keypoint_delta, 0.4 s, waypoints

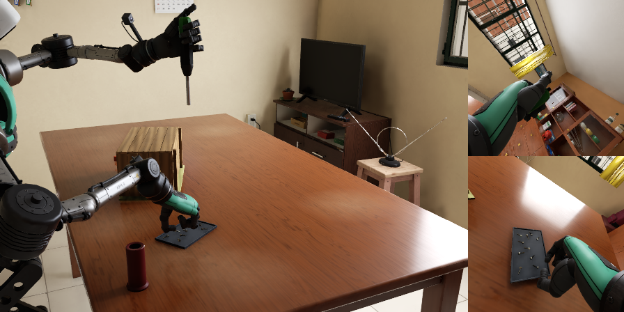R -135 545 1097, -8 99 15, 89 0 46, 6, tips 17 29 107, 19 57 108, 6 43 72, -10 41 65, -21 39 59. L -108 54 1241, 48 -26 -84, -81 22 -54, 0, tips 66 -95 79, 21 -46 90, 6 -36 80, -11 -37 79, -30 -50 79. Base. Camera 582, 0 30 95, 100 0 0

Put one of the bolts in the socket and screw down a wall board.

R500512500501500501501500500t500500500i500500500m500500500r500500500l500500500 L500498500500503499500502499t498500501i500502497m500499496r500500496l500500500 B500500500
